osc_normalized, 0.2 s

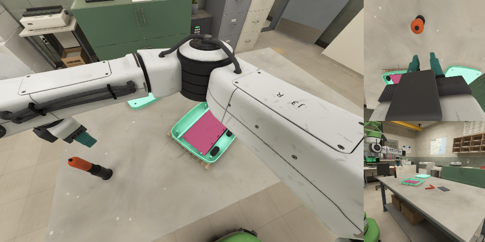R 772 396 1002, 2 -1 -100, 80 60 1, 30. Base. Head -20 56. Camera 509 171 1358, 52 -19 -83, -34 -94 0

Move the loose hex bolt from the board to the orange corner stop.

[0.153, -0.219, -0.071, -0.002, -0.011, -0.219, 0.36, 0.000, 0.000, 0.000, 0.000, 0.000]
